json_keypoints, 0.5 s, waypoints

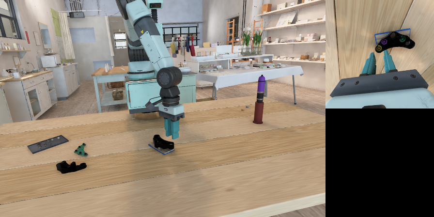R 462 29 68, 1 0 -100, -89 -46 -1, 26. Camera 1149 -133 392, -94 18 -29, 20 98 -6
{"arm": {"points": [460.9, 29.3, 188.2, 482.4, 39.6, 68.4, 441.8, 18.4, 68.1]}}

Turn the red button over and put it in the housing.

{"arm": {"points": [461.3, 29.7, 190.3, 483.0, 40.1, 70.5, 441.9, 18.7, 70.2]}}
